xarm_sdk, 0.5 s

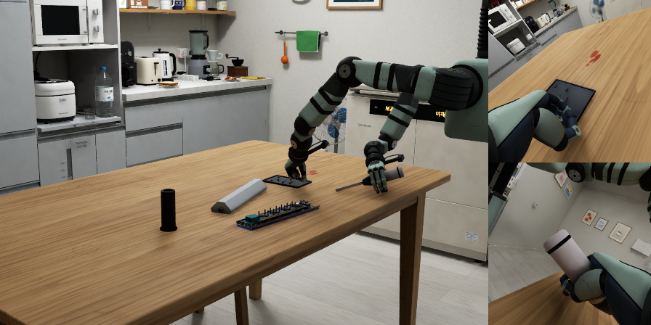R 338 32 785, -49 32 -81, -23 85 48, 0, tips 13 40 100, 18 43 103, 4 30 98, -10 37 99. L 605 120 780, -16 -28 -95, -94 33 6, 0, tips 15 -34 90, 16 -45 91, 6 -38 53, -9 -36 47. Base. Camera -581 1826 1326, 63 -74 -23, -76 -65 1
right.set_servo_cartesian([337.6, 32.0, 784.9, 149.5, -20.0, -153.7])
right.set_gripper_position(0)
right.move_thumb(13.1, 39.8, 100.4)
right.move_index(17.9, 43.1, 103.0)
right.move_middle(4.2, 29.9, 97.6)
right.move_ring(-9.5, 37.3, 99.3)
left.set_servo_cartesian([605.1, 120.0, 780.3, 176.3, -18.7, -108.0])
left.set_gripper_position(0)
left.move_thumb(15.0, -33.8, 90.2)
left.move_index(16.2, -44.5, 91.3)
left.move_middle(5.7, -37.8, 53.4)
left.move_ring(-8.6, -35.8, 47.4)
base.move(0.0, 0.0, 0.0)

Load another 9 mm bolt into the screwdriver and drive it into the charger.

right.set_servo_cartesian([337.8, 31.6, 785.5, 149.7, -20.1, -153.8])
right.move_thumb(22.0, 63.8, 86.5)
right.move_index(15.8, 20.1, 88.0)
right.move_middle(4.2, 28.0, 95.7)
right.move_ring(-9.6, 35.8, 98.2)
left.set_servo_cartesian([561.9, 106.3, 777.3, 178.1, -22.9, -128.7])
left.move_thumb(15.7, -37.7, 88.4)
left.move_index(16.8, -40.8, 89.2)
left.move_middle(5.7, -37.9, 53.4)
left.move_ring(-8.6, -35.7, 47.5)
base.move(0.0, -0.1, 0.0)
